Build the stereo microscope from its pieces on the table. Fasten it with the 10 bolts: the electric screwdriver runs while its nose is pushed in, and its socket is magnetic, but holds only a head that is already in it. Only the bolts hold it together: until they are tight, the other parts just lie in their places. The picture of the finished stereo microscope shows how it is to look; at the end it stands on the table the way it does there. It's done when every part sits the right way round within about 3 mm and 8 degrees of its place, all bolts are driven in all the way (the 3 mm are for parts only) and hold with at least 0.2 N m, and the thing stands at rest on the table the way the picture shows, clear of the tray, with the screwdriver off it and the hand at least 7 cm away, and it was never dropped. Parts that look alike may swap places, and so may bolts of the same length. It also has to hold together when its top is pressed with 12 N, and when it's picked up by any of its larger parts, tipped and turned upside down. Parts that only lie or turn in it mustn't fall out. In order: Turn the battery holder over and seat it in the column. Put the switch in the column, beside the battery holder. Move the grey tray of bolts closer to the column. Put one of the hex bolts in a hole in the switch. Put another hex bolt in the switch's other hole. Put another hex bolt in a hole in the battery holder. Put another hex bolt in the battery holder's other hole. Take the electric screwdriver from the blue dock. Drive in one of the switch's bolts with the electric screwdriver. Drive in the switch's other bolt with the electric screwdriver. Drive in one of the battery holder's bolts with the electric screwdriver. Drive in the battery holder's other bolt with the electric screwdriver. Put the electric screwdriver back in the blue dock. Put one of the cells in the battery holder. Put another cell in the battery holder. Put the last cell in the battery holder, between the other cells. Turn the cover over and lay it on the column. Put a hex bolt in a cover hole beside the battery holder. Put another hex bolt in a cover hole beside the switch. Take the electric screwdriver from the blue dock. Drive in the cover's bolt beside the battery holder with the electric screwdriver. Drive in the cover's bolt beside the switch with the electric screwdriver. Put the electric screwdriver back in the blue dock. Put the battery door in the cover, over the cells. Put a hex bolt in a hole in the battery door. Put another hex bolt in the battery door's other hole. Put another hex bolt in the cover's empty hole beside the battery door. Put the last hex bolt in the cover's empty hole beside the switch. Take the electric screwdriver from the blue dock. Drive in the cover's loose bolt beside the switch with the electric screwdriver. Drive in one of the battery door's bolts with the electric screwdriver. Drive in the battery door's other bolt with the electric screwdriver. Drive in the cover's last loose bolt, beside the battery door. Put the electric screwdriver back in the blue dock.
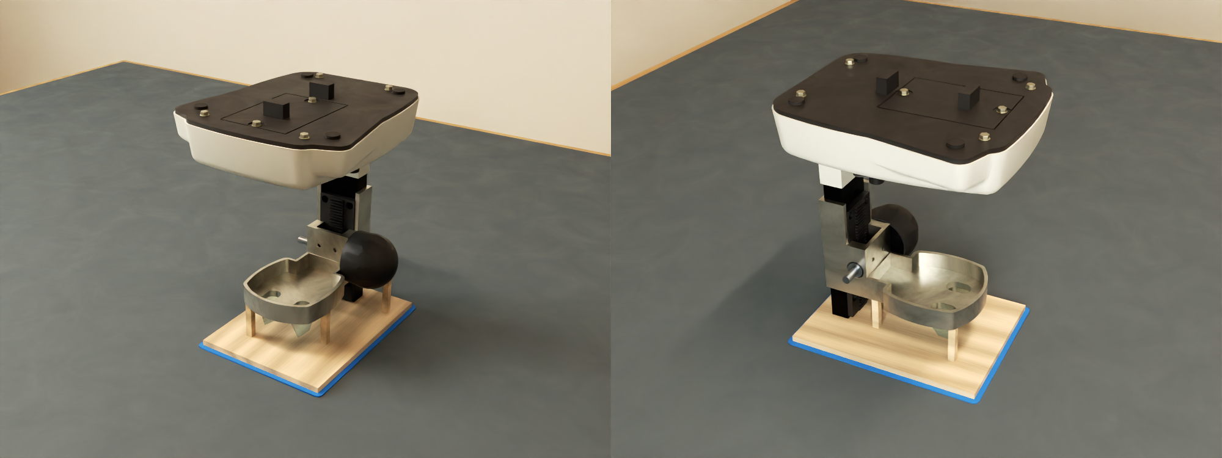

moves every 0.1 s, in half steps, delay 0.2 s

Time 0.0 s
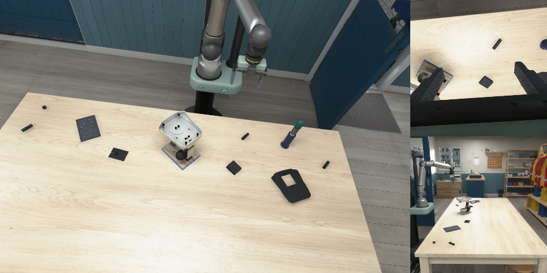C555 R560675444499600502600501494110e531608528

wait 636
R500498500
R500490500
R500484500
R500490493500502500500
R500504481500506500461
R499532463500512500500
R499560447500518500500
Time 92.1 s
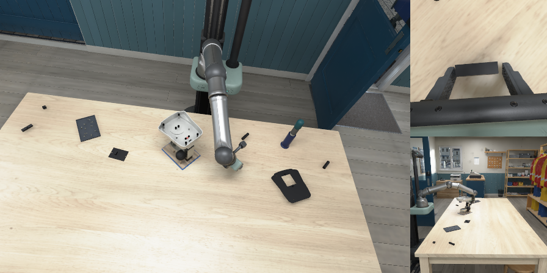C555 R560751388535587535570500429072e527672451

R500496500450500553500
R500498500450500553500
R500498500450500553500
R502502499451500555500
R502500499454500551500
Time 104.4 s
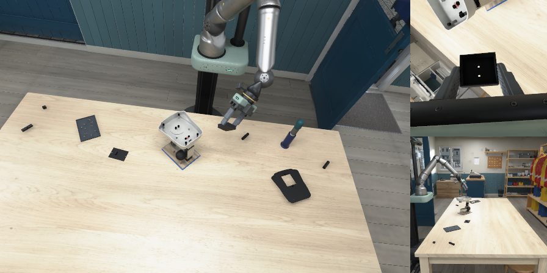C555 R538688395448571453568568528055e561589492

R435504516536452532500
R434506518536452532500
R432510519534450533500
R433514517535448535500
R433514517537450534500
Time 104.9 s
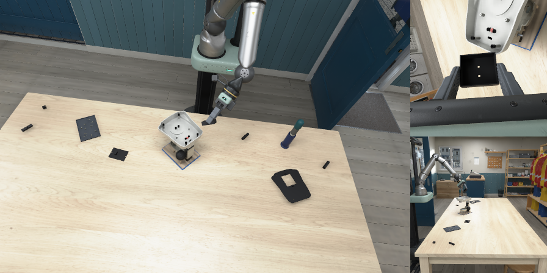C555 R519688399448570452521565573055e551584493

R434516518534450533500
R436518517534450533500
R438520516534450533500
R439524515534452533500
R448528515531456528500
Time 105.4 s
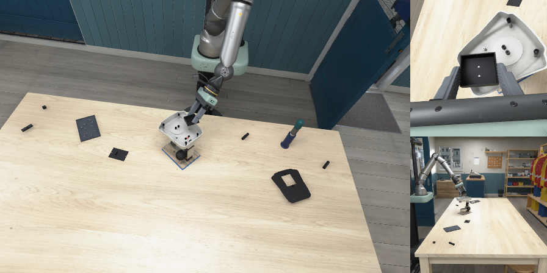C555 R501693404449570450463534586055e544584491

R459534510525464522500
R475536505514478515500
R492532502507490508500
R498522501
R500514500
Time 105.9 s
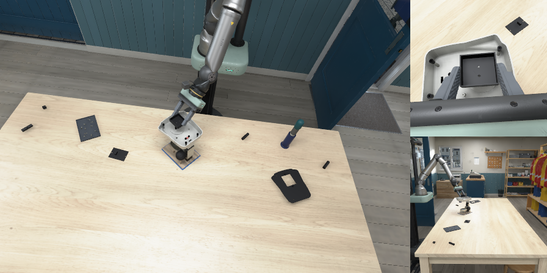C555 R489701407450570449429501570055e540587485

R498506501500500500500
R500502500
hold
hold
hold
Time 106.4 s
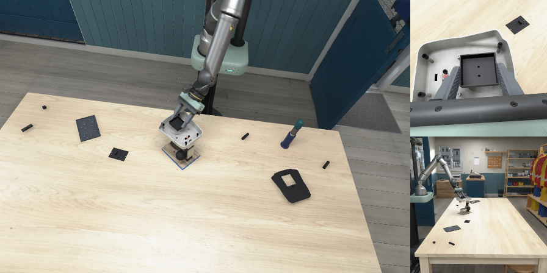C555 R489705407450570449428499569055e539589483

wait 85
R500502500
R500506500
R497512499
R497512499
R497512499
R498510501
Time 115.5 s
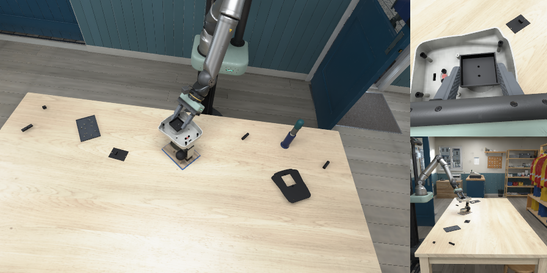C555 R488707407450570449428499569055e539590482

hold
R500502500
hold
hold
hold
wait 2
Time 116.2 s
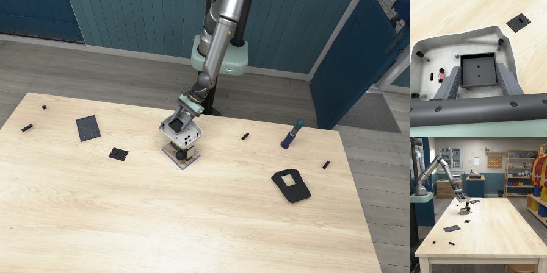C555 R488708407450570449428499569055e537591480

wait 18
R502500499
hold
R500502500
hold
hold
hold
hold
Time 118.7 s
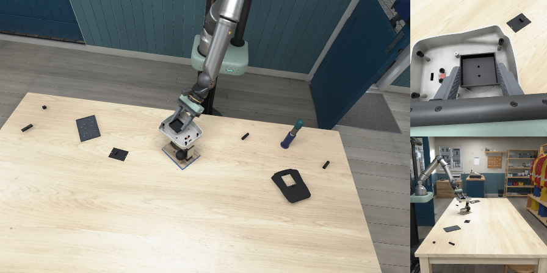C555 R488708406450570449428499569055e537591480

hold
hold
hold
hold
hold
hold
hold
hold
hold
hold
hold
hold
hold
hold
hold
hold
hold
R500500500500500500514
R500500500500500500512
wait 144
R500498500
R500496500
R500488500
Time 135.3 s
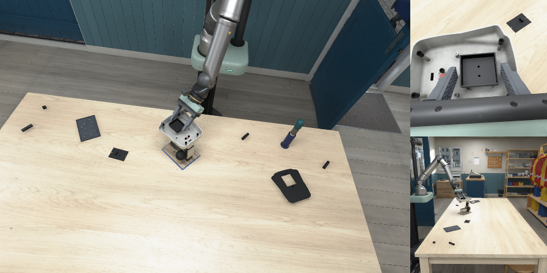C555 R488708406450570449428499569067e537591480

R500480500
R501470502
R500462500
R500454500
R502452499e530484531
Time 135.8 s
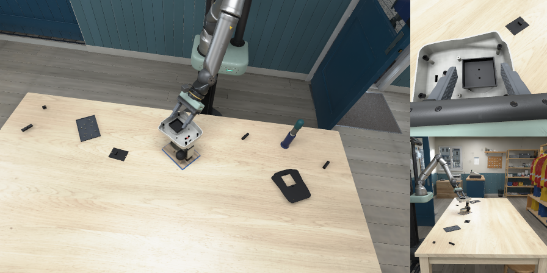C555 R488703407450570449428499569067e539589483

R502464499
R502478499
R497490499
hold
hold
